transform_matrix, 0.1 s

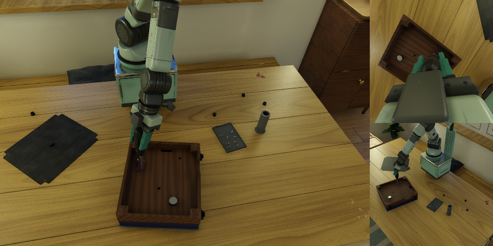R 441 -68 221, 22 -31 -93, -83 -55 -1, 38. Camera 1063 -76 973, -66 17 -73, 20 98 5
matrix: 0.506 -0.834 0.220 0.441 -0.775 -0.551 -0.308 -0.068 0.378 -0.014 -0.926 0.221; gripper: 0.038

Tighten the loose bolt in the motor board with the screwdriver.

matrix: 0.507 -0.834 0.217 0.441 -0.774 -0.551 -0.312 -0.069 0.380 -0.010 -0.925 0.219; gripper: 0.028
